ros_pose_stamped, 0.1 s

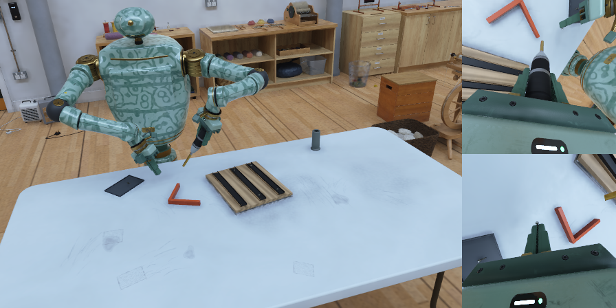R 376 65 71, 3 42 -91, 42 82 39, 2. L 405 273 228, -22 -37 -90, -75 -52 40, 37. Base. Camera 1844 425 893, -89 -2 -46, 0 100 -5
right_pose: {position: {x: 0.3764, y: 0.0654, z: 0.0709}, orientation: {x: -0.213, y: -0.953, z: -0.214, w: 0.035}}
right_gripper: {position: 0.0016}
left_pose: {position: {x: 0.4048, y: 0.2726, z: 0.2284}, orientation: {x: 0.873, y: -0.435, z: -0.016, w: 0.221}}
left_gripper: {position: 0.0372}
base: {forward: 0.0000, left: 0.0000, turn_left: 0.000}

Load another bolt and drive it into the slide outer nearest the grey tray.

right_pose: {position: {x: 0.3819, y: 0.0890, z: 0.0748}, orientation: {x: -0.359, y: -0.895, z: -0.253, w: 0.080}}
right_gripper: {position: 0.0000}
left_pose: {position: {x: 0.4049, y: 0.2730, z: 0.2291}, orientation: {x: 0.873, y: -0.434, z: -0.015, w: 0.223}}
left_gripper: {position: 0.0272}
base: {forward: 0.0001, left: -0.0002, turn_left: 0.000}
